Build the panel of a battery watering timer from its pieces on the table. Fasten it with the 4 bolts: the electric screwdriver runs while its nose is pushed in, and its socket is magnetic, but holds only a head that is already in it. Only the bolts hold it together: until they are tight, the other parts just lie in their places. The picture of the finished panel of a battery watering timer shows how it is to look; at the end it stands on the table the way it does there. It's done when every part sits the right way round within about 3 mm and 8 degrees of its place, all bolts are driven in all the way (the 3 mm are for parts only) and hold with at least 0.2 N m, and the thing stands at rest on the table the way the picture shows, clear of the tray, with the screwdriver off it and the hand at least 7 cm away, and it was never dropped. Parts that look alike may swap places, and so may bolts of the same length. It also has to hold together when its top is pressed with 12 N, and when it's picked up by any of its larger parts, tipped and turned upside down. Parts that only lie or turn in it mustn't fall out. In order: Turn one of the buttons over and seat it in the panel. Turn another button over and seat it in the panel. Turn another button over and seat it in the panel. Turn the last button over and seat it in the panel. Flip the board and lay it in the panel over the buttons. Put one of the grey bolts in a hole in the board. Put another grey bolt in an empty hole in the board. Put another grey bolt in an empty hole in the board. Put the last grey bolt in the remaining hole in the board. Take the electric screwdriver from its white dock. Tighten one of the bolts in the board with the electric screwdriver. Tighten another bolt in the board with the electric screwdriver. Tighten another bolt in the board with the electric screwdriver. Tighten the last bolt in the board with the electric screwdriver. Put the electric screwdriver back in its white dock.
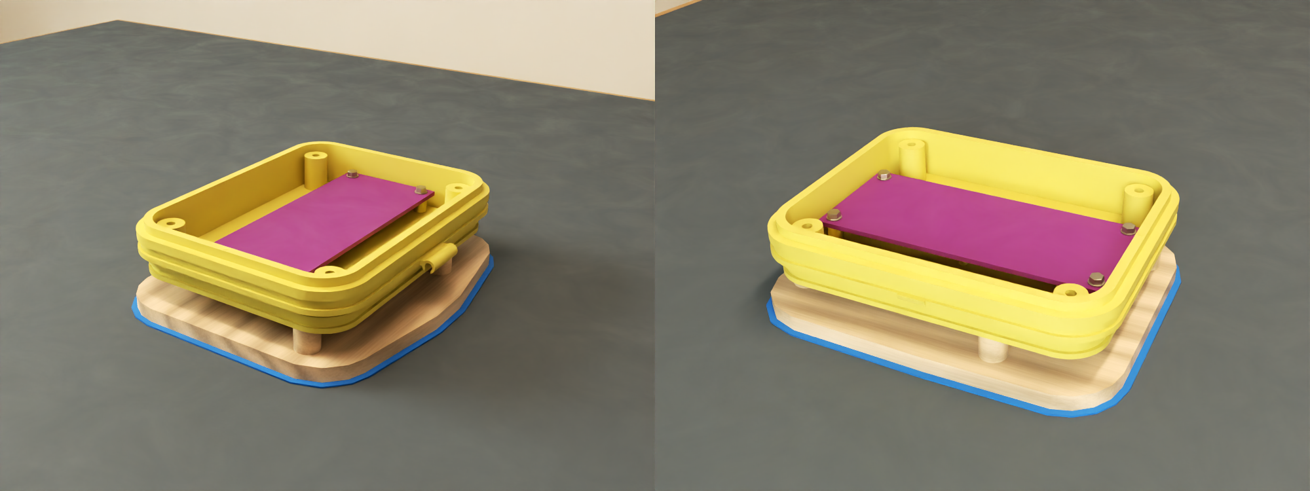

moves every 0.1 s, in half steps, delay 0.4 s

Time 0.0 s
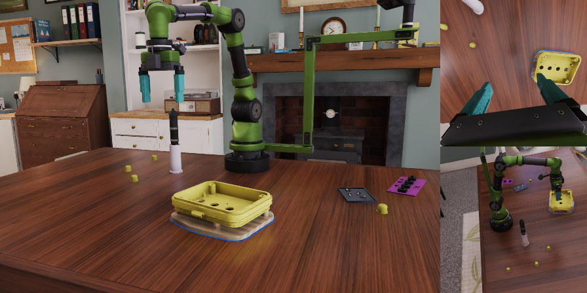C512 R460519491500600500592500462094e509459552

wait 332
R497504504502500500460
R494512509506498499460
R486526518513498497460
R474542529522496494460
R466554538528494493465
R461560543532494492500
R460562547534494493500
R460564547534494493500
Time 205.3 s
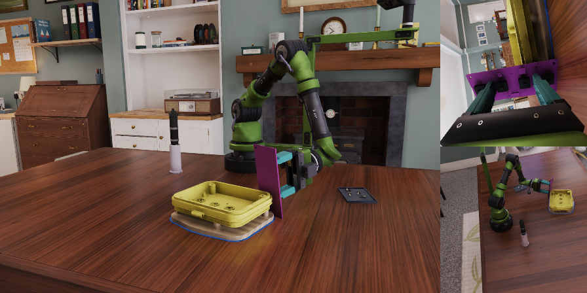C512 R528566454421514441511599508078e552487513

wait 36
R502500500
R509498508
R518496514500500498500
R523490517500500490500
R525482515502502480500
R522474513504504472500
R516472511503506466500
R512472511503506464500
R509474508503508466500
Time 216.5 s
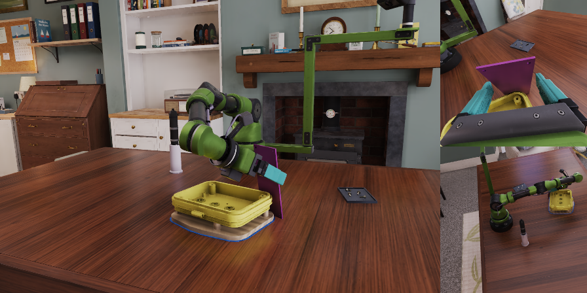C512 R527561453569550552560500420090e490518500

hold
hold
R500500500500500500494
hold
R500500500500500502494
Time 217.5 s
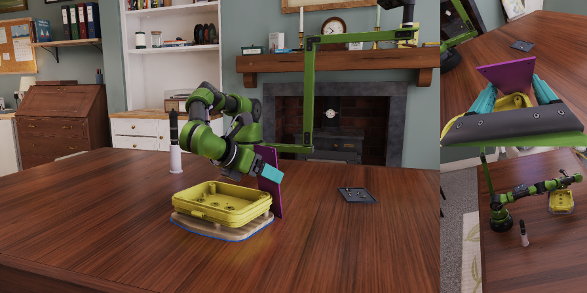C512 R527561454569550552560500420073e489518500

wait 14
R500498500
R502488500
R505474503
R509450508
R510432510
R507434507503502507500
R501446504507504516500
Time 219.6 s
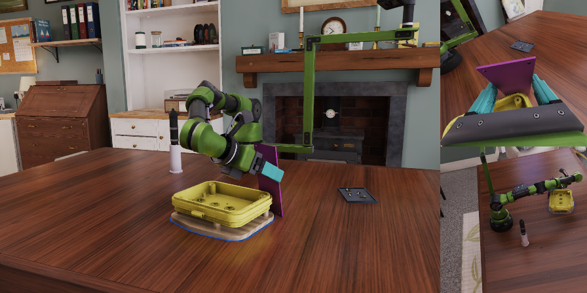C512 R528559454569550552560500420072e489516500

R494464501507504524500
R488480498508506530500
R486488497509508535500
R484492497509508537500
R483496494507510536500
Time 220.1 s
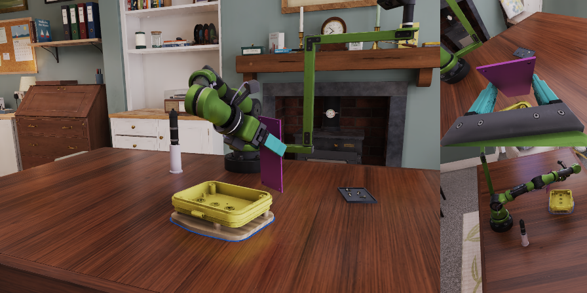C512 R528544455565556552557510419072e492505503

R483500494505510534500
R482504496505510534500
R483506494505512536500
R483506494505512536500
R482508496503512533500
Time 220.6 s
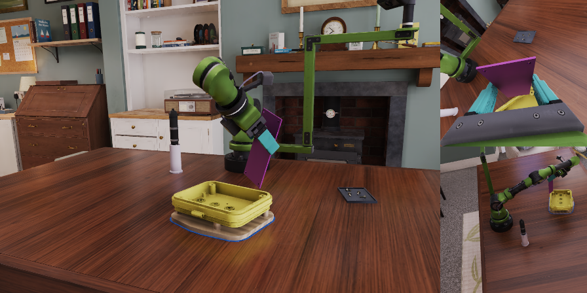C512 R524542454548571552543533416072e499501502

R482512496501512533500
R484514497501512535500
R484516497501512535500
R482518496499514535500
R483520494499514535500e504498501
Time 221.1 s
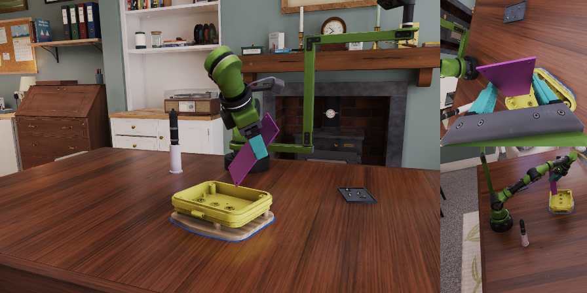C512 R519544453528582550519547414072e504498502

R483520494497514534500
R482522496498514532500
R485522495496514532500
R483524494495514534500
R483524494495514534500
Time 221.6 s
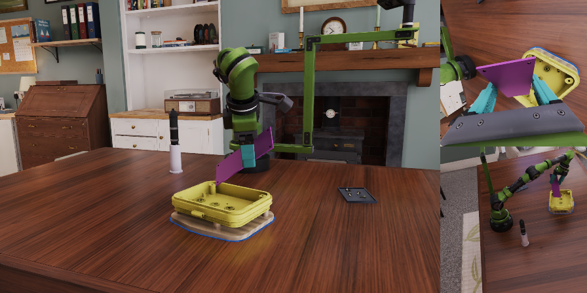C512 R514549452506588548491548413072e506496502

R483524494493514533500
R482524496491514533500
R482524496491514533500
R482526496491514533500
R482530496489514533500
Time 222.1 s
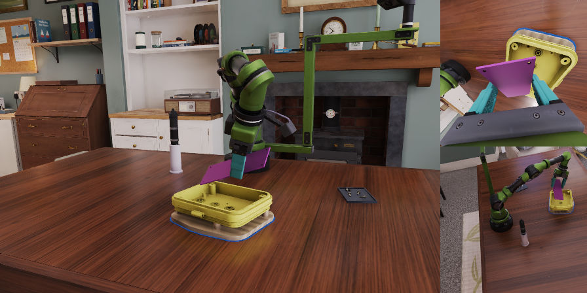C512 R510556450484588544465537414072e509496502

R483530494489514533500
R485532495490512531500
R489534496488510528500
R491528496492508521500
R494520499496504511500e497514493
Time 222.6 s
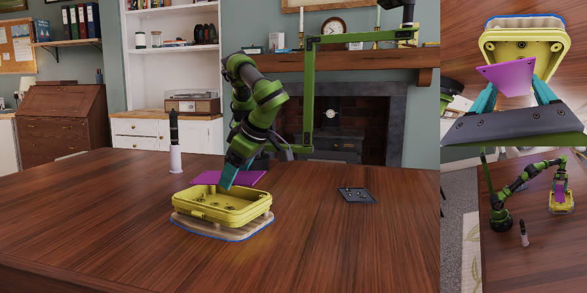C512 R505564449462584540445515418072e512497500

R496512499
R498508500
R500504500500502500500
hold
R500500500500500500500
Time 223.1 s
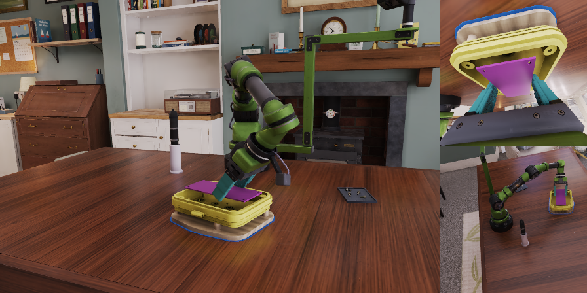C512 R502571449451579537439500421072e513500499

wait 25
R500502500
R500512500
R500520500
R500520500
R500516500
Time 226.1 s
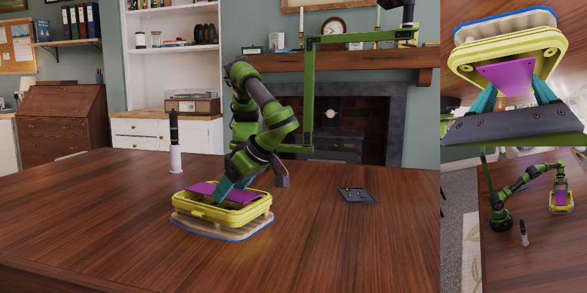C512 R502571449452579537438500421072e513501499

R500510502
R500506502
R500504500
hold
hold
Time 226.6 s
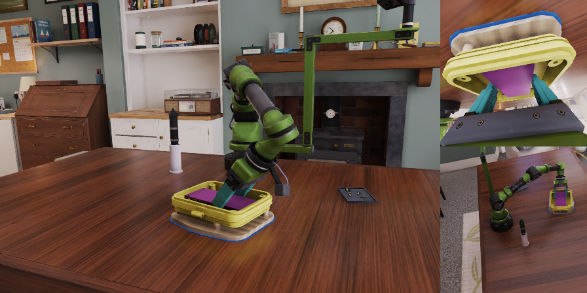C512 R502576449452579538438500421072e513503498

R500502500
R502504500
hold
R502506500
hold
R500508500
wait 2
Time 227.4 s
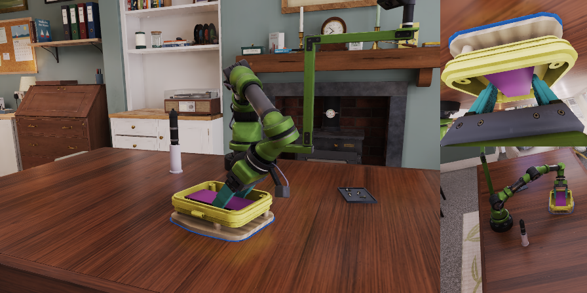C512 R502577449451579538438499421072e513503497

hold
hold
hold
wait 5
R500502500
hold
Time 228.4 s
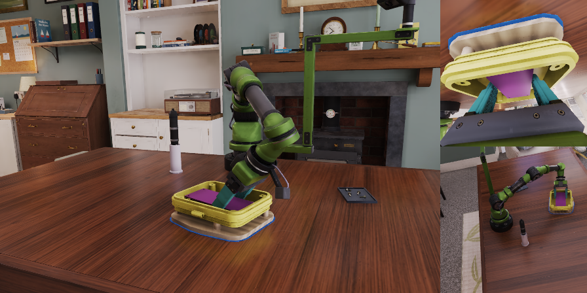C512 R502577448451579538438500421072e513504497

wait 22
R500502500502500500514
R500502500502500500512
hold
R500500500500500502500
hold
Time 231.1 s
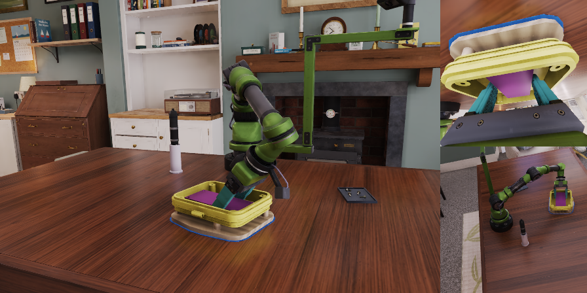C512 R502577448452579537438500421072e513504497

hold
hold
hold
hold
hold
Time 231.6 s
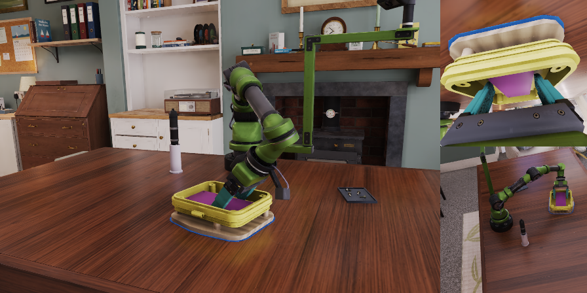C512 R502578448452579538438500421084e513504497

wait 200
R500498500
R500486500
R502472502500496498500
R509460504503488495500
R517456508506480491494
R522464511508472489500
R524474511508468489500
R524482511509466487494
R525488509511466488494e493478515
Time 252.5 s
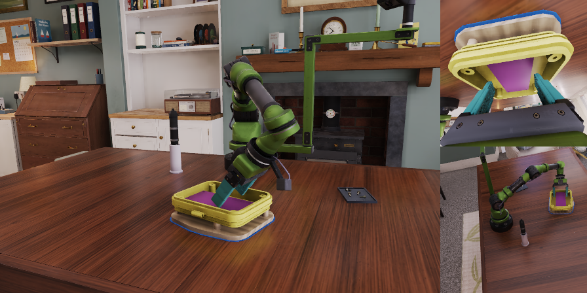C512 R504571449452580536444503417084e514497500

R527492509510466490494
R528492512508466491494
R528494512508466491494
R526496511510466492494
R528496512510466492494
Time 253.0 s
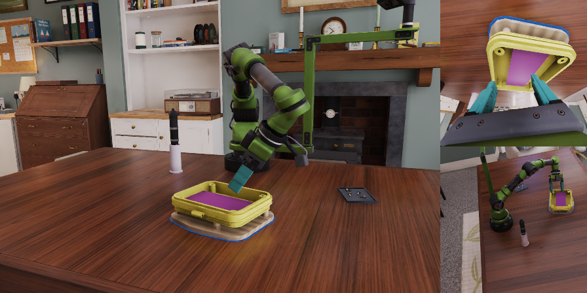C512 R511565452450583527473515405068e513490505

R526494511509464494494
R526496511511464496494
R526498511511466496494e498490508
R529500510509466496494
R527498509509466496494
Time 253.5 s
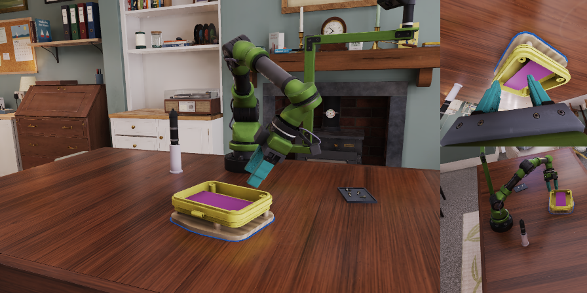C512 R518563455449585517508524403054e514484509

R527498510511464496494
R526498511511464498494
R526498511510464500494
R526498511510466500494
R526500511510466500494
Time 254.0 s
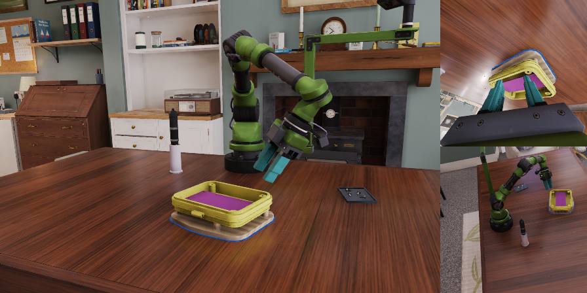C512 R526562458448585507541532414038e514481512

R524500511510464502494
R524498511510464502494e503494505
R526498511510466502500
R528500512511466504500
R528502512511464504500
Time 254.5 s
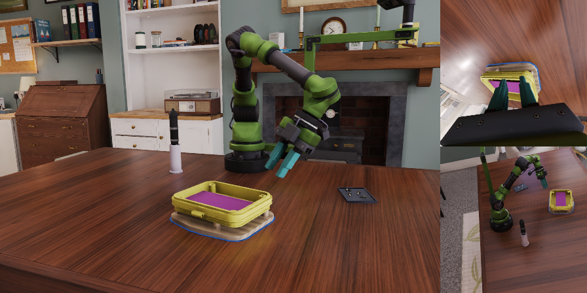C512 R533562462447585498567540437024e517478514

R526500511509466504500
R526500511509466506500
R526498511511466508500
R524498511511466508500
R524500511511466508500
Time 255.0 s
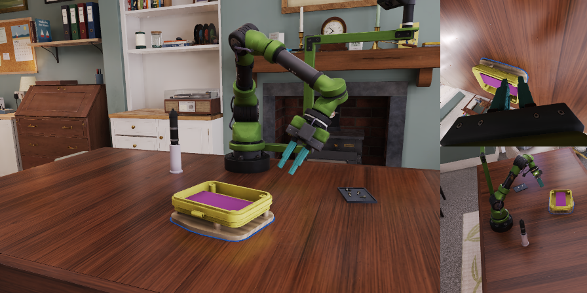C512 R540562465447584488582547467021e519476516

R527500509511466508500e508500500
R529500510510466510500
R526500511510466510500
R526498511512466511500
R526498511512466513500
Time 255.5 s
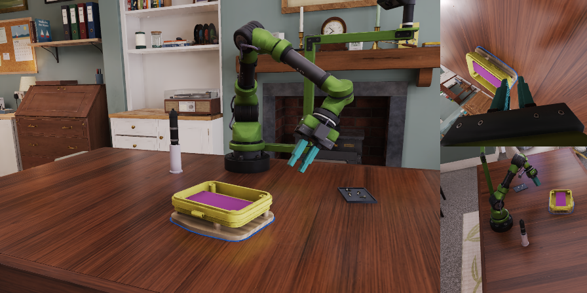C512 R548562468446581478583555500021e523475517

R526500511509468514500
R526500511510468512500
R526500511511468515500
R527500509511468515500
R524502511511470515500
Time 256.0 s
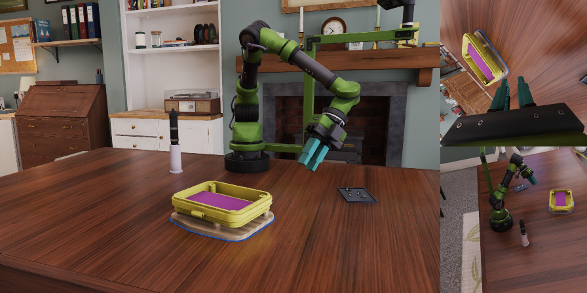C512 R555562471446578469571562533021e528475518

R524502511509470516500
R526502511511468518500e521506498
R526502511511468518500
R526502511511470518500
R526502511511472518500
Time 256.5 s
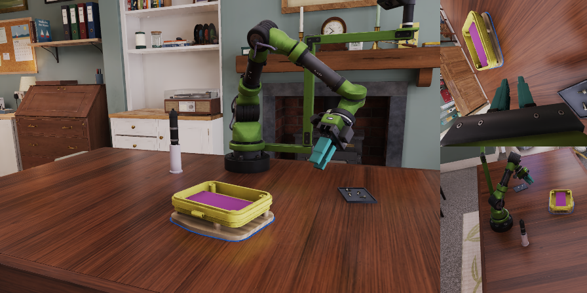C512 R562562474446574460548566558021e534475519

R527502510511472518500
R526502511510470520500
R526504511510470520500
R526504511510472522500
R526504511510474522500
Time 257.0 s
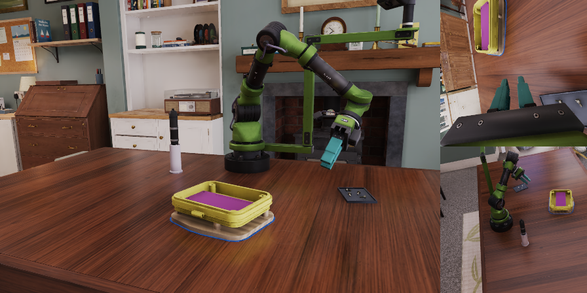C512 R570562477446569451516565574021e541476519

R527504510510474522500
R527506509510474522500
R526506511509474524500
R526508513509474524500
R526508511509474524500e530516502
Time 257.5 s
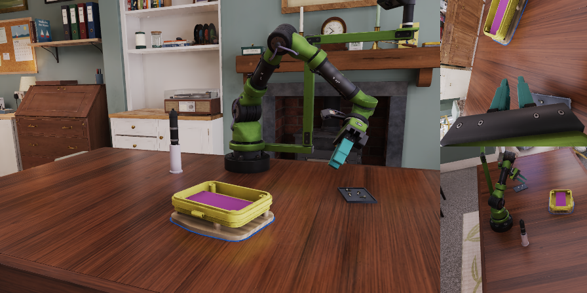C512 R577563480447563443482557580021e549478521

R527510509511476527500e527520495
R526512511511476527500e525526489
R526514511509476526500e523530486
R526518511509478526500e526534485
R526526511509478528500e529540486
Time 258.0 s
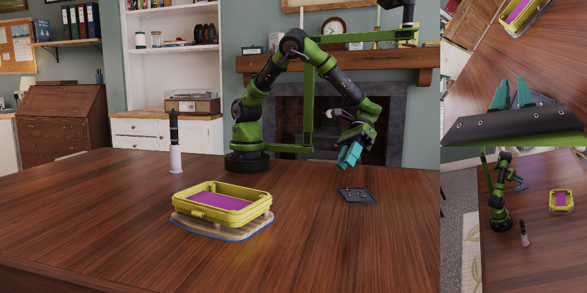C512 R585565483448556436450541576021e557482522

R524532511509478528500e531544486
R525536509509480526500e533544490
R523534507509482524500e531542496
R516528503507488518500
R508520502502492511500e511524494
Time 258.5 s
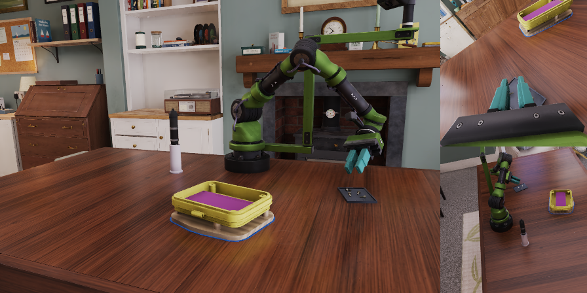C512 R592571487449548429426518565021e565492518

R502512498501496506500
R500506498
R500504500
hold
hold
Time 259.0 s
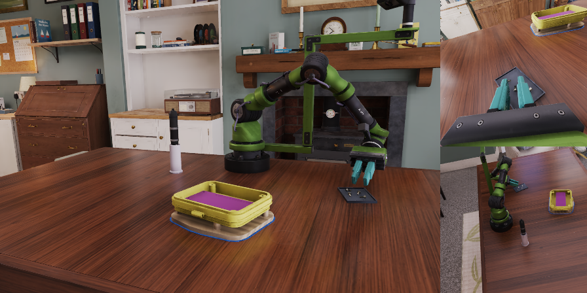C512 R596578488450543425417500556021e570500517

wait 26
R498502498
R497510495e494510489
R495516493
R495518493
R495516493500498498500
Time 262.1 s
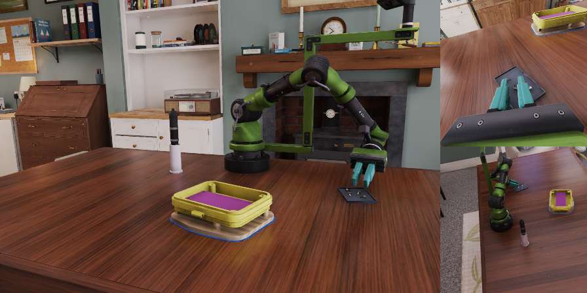C512 R596579488449543426417500556021e571501517

R497510493
R498506498500500500500
hold
R502500500
hold
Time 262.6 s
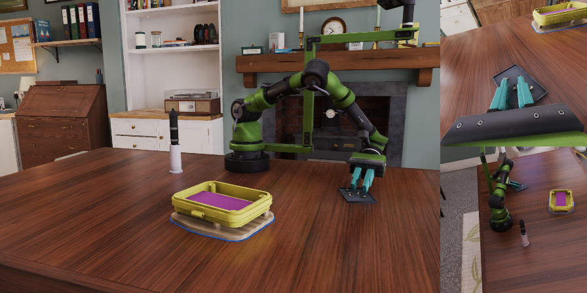C512 R595583486450544425417500556021e570504514

R500500500
hold
hold
hold
hold
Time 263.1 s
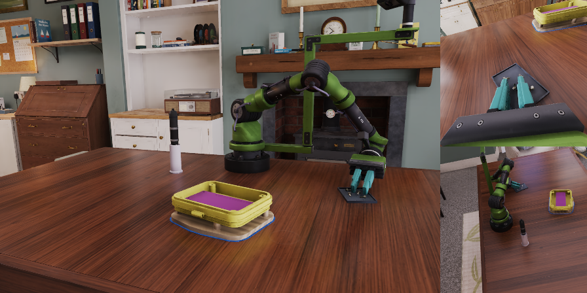C512 R595584486450544425417500556021e570504514

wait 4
R500500500500500500497
hold
hold
R500500500500500500497
hold
R500500500500500500497
hold
R500500500500500500497
hold
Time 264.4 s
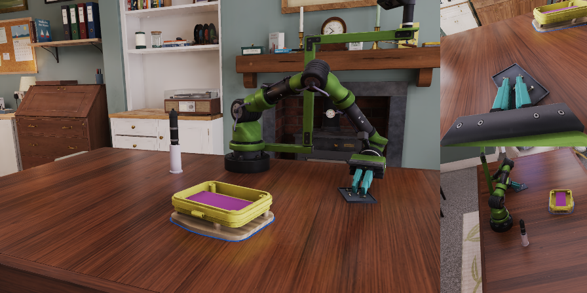C512 R595584486450544425417500556015e570504514

hold
hold
R500500500500500500497
hold
hold
hold
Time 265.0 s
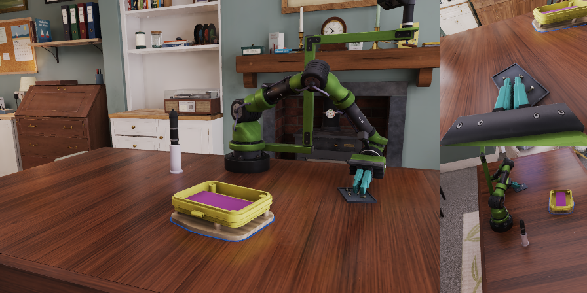C512 R595584486450544425417500556009e570504514

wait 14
R500498500
R500490500
R498482498
R486470491499502494500
R471460482499506485500
R455456472499510475500
R443458468500514469500e406458471
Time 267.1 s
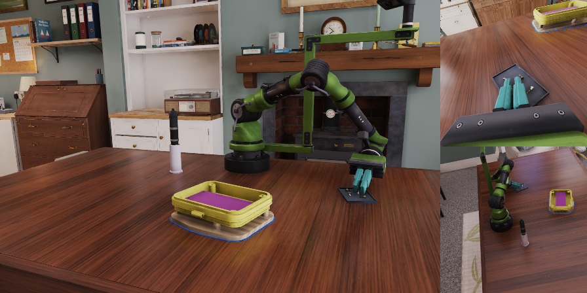C512 R595582486450544425417500556009e569502514

R438462465498516469500
R436468463498516469500
R436472464500516469500e395476485
R436476464500518469500
R436480464500520469500
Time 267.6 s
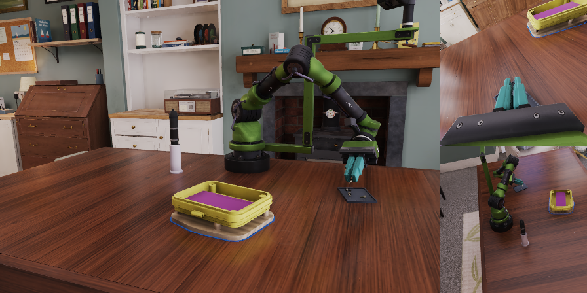C512 R584571479454553429424517563009e548491509

R438484465502520470500
R440490463502520472500
R438492463502520472500e407510506
R438496465502522472500
R438498465502522472500
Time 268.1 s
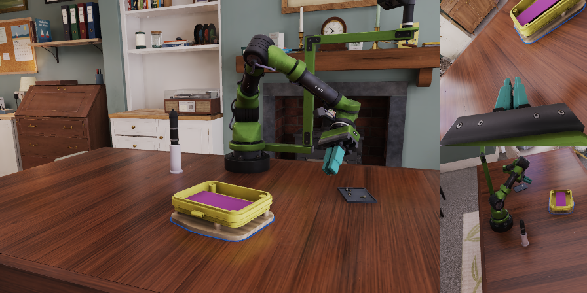C512 R566564469460566437444537574009e520486507

R438500465504522472500
R436502464505524475500e421528517
R436502464505524475500
R436504464505524475500
R438506465505526476500
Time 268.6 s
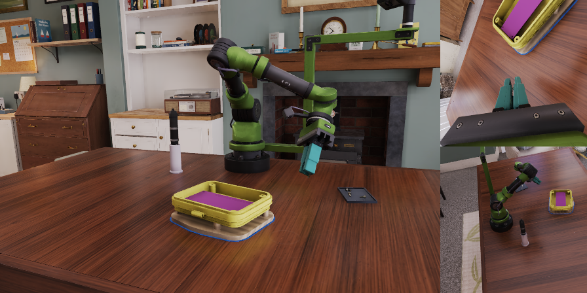C512 R549563459468578445472547584009e495489510

R438508465505526476500e450536514
R438510465505526476500
R438510465507526477500
R438512463508526479500
R441516461508526479500e477538501
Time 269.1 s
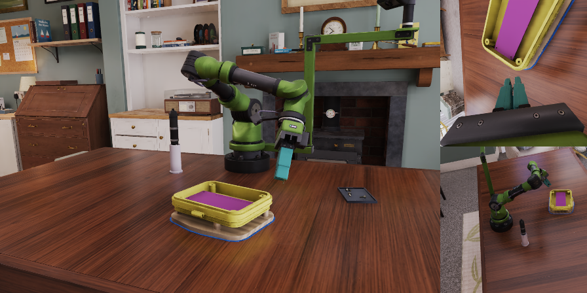C512 R531564449477587456505546589009e478498515

R450522465508524481500
R461524472507520487500
R476522479504512493500
R491518486501506496500
R498512491
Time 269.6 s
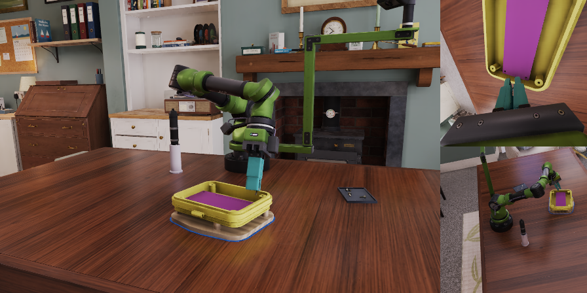C512 R514568439487594468536535587009e471508516

R501506496
R500502498
hold
hold
R500500500500500498500
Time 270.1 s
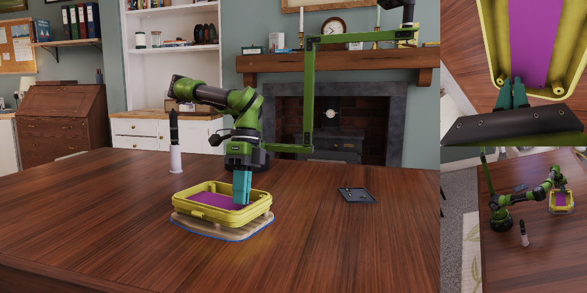C512 R509573434490595471545530584009e471511514

hold
R500500500
hold
hold
hold
hold
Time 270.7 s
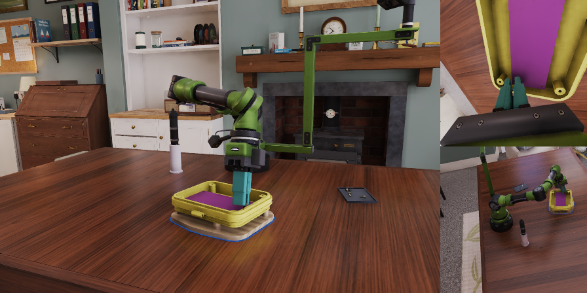C512 R510573434490595471545530584009e471512514

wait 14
R500502500
R498504500
R498506500
R498506500
hold
R498502500
R500502500
R500502500
hold
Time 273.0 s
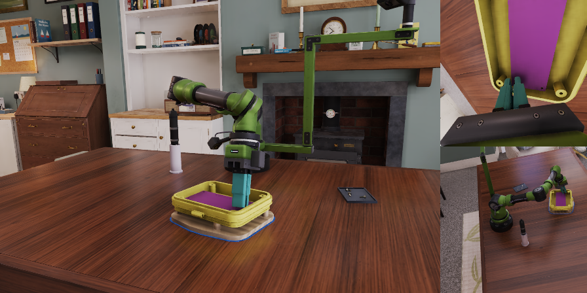C512 R509574434490595471545530584009e471512514

R502502500
R502502500503500496500
R502500500506500491500
R500500500510500482500e492522498
R498502500515500475500
R498504500518500471500
